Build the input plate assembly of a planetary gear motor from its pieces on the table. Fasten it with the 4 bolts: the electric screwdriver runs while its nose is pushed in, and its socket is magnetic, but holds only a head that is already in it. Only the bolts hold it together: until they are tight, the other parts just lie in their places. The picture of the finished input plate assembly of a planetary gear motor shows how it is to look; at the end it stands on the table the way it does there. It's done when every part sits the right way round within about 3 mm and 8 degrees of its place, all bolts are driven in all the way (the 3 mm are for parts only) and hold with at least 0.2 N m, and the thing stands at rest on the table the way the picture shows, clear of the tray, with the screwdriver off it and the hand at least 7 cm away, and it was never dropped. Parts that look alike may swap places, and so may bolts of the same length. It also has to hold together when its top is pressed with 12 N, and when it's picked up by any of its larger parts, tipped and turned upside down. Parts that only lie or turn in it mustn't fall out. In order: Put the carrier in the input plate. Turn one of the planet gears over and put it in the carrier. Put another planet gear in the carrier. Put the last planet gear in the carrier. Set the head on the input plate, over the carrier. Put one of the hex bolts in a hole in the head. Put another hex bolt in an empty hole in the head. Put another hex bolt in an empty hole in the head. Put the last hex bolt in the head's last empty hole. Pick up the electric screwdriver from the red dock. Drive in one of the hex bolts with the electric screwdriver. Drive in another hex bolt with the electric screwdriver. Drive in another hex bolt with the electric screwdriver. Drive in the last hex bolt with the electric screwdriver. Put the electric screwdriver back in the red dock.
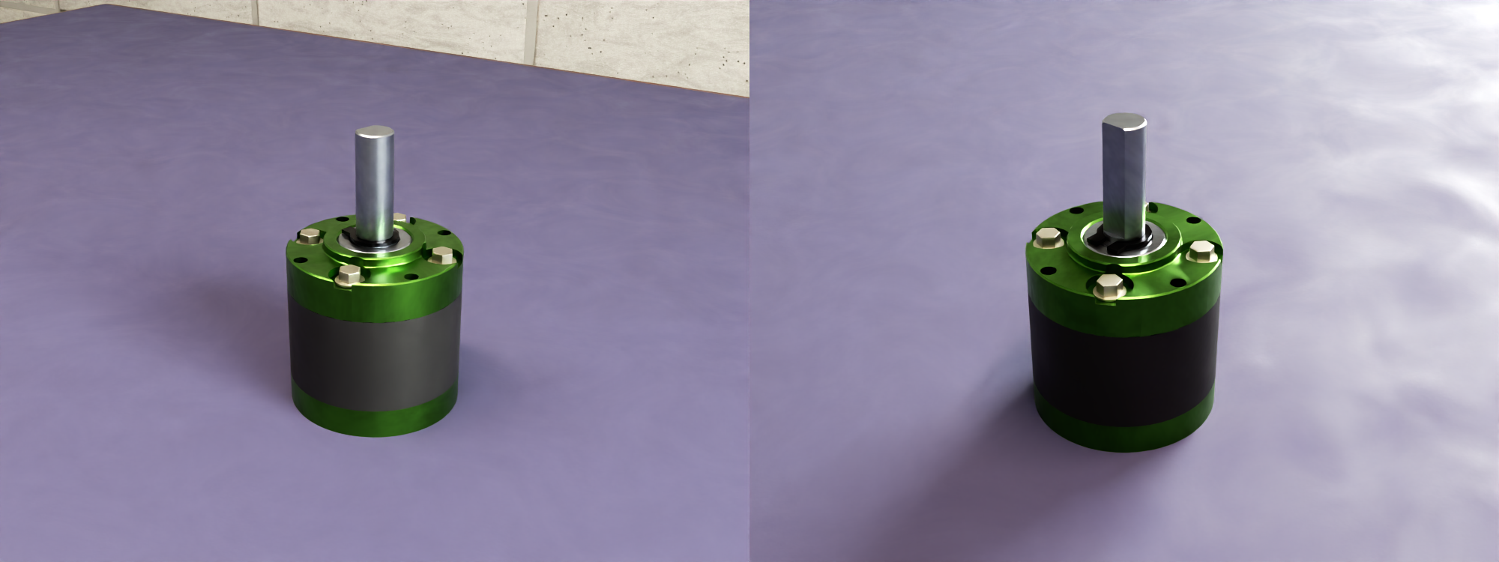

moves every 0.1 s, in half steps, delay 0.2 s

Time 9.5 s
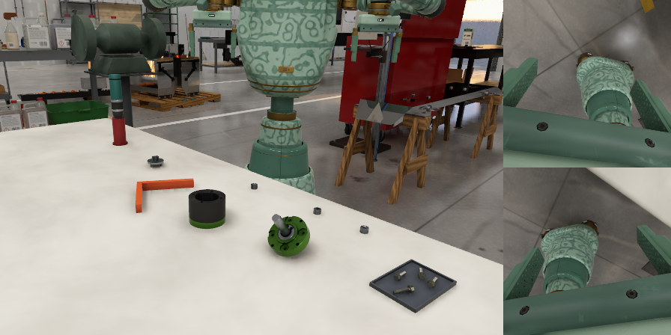C519 R474524562499600500400499503110e421479611 L595523559500600500400500503110e649479605

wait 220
B501501499
B502502498
R500500500 L500500500 B504503497
B505504495
B507505494
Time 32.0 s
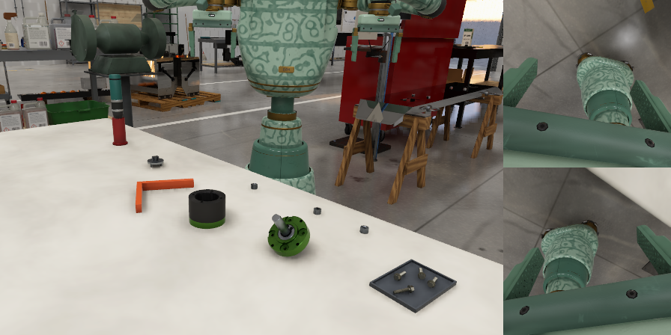C519 R474524562499600500400499504110e421479611 L595523557500600500400500504110e650479603

B508506493
B509507492
B511508491
B512509490
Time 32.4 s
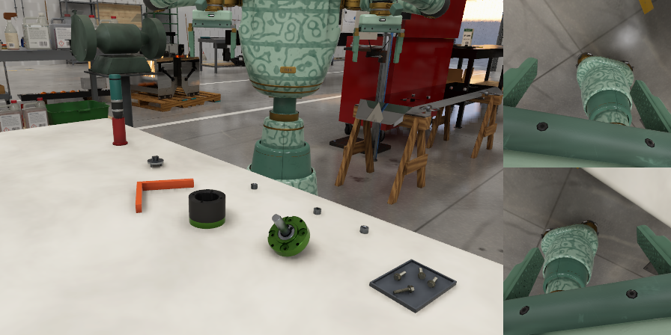C519 R474524560499600500400499506110e422479610 L594523553500600500400500506110e651479597

B513510488
B514511487
B516512486
B517513485
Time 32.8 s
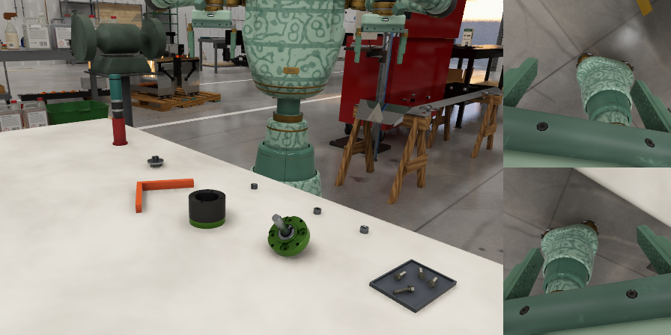C519 R474524556499600500400499509110e424479608 L594523545500600500400500509110e652479588

B518514484
B519515484
R501498502 B520516483
B521516482
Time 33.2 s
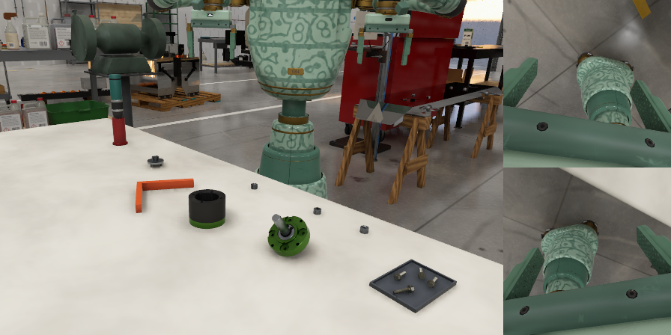C519 R474524551499600500401500514110e427479605 L594523534500600500401500514110e653479574

B522517481
B523517480
B524518479
B524519478
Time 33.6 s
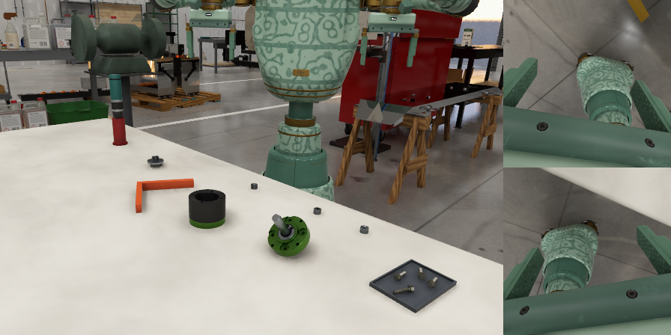C519 R474524545499600500402499520110e430479602 L592523521500600500402500520110e654479557

B525519478
B526519478
B527520477
B527521476
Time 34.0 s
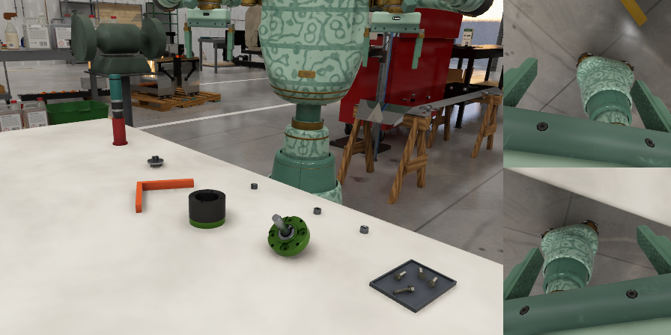C519 R473524538499600500404499526110e433479598 L590523506500600500404500526110e654479539

B527521476
B528521476
B529521475
B529521475
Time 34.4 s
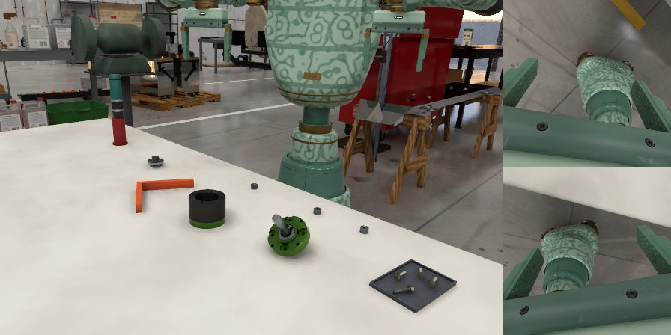C519 R472524531499600500406499533110e436479593 L586523490500600500406500533110e652479518

B529522475
B528522475
B529522475
B529522475
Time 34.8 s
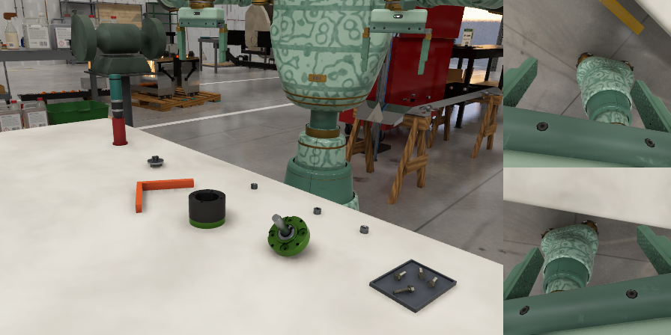C519 R469524523499600500409499541110e439479588 L580523474500600500409500541110e648479496

B529522475
B528521475
B528521475
L501498502 B528521476
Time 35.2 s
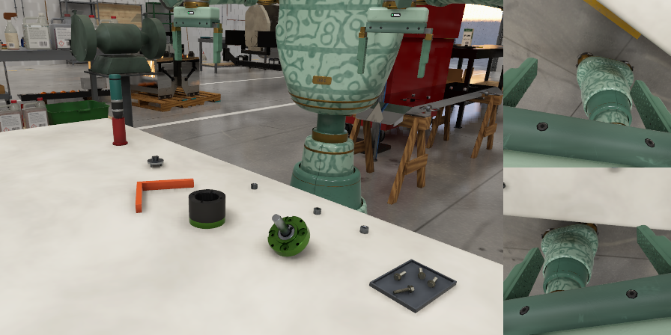C519 R467524516499600500412499548110e441479583 L573524458500600500412500547110e643479475

B528521476
B527521476
B527520476
B526520477
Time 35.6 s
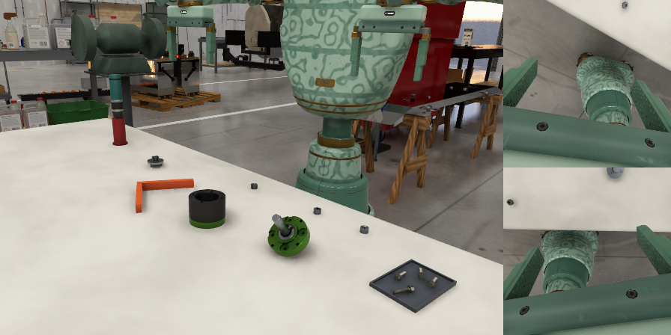C519 R464524509499600500416499554110e444479578 L566523443500600500416500554110e636479455

B526520478
B525519479
B524518479
B523517479
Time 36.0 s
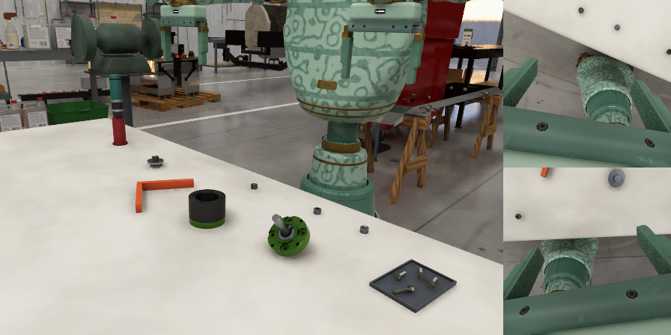C519 R460524502499600500420499560110e445479573 L558523430500600500420500560110e629478437

B522517480
B521516482
B521516483
B520515483
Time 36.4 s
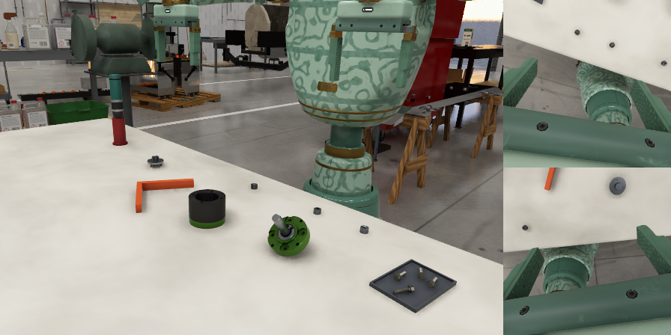C519 R457524497499600500423499564110e446479568 L550523420500600500423500564110e621478422

B518514483
B517513485
B516512486
B515511487
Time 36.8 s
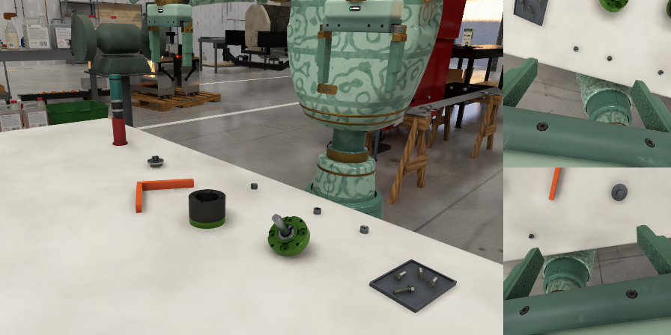C519 R454524493499600500427499568110e447479565 L543523411500600500427500568110e615479409

B514511488
B512510489
B511508490
B510507492
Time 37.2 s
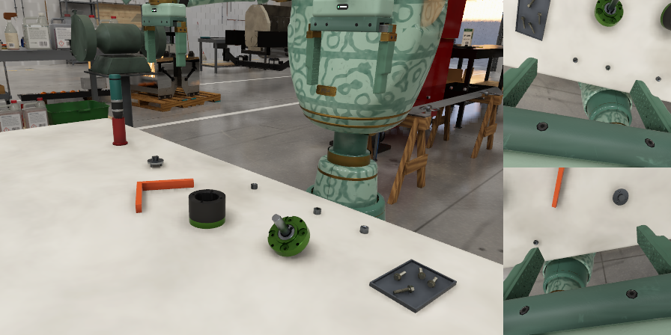C519 R452524490499600500429499571110e447479562 L537524404500600500429500571110e609479401

B508507493
B507506494
B506504495
B504503496
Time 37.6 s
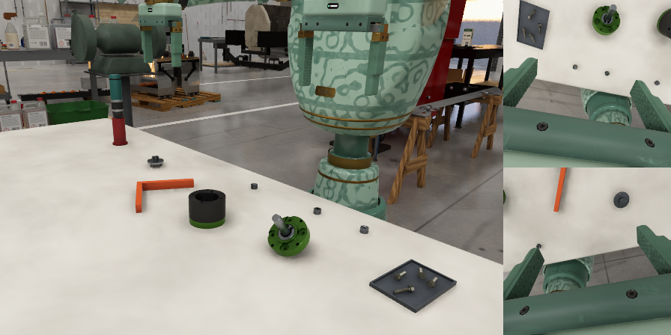C519 R450524488499600500431499572110e447479560 L534523400500600500431500572110e605479395

B502502498
hold
hold
hold
